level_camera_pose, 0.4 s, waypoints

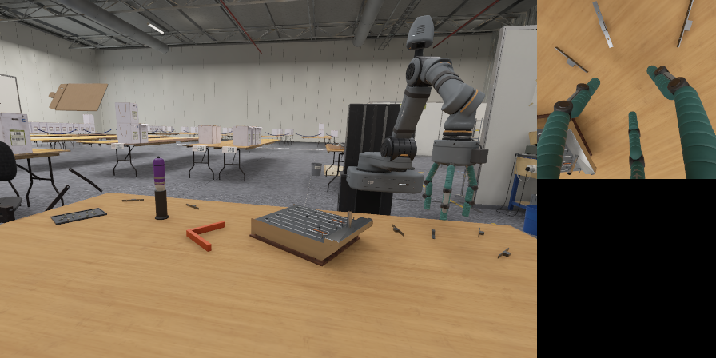R 502 214 687, 0 100 0, 99 0 -14, 91. Base. Camera 1086, 0 19 98, 100 -2 0
R626554422500600500599500486091 B500500500

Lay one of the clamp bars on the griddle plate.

R638570447500600500600500497061
